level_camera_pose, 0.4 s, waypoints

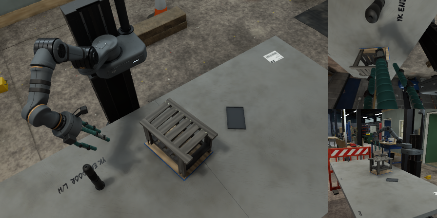R -354 952 569, 47 87 14, -87 42 26, 72. Base. Camera 1242, -7 80 60, 100 8 0
R412738392547587514413542526072 B500500500

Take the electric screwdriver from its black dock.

R399739374511599503412508547072
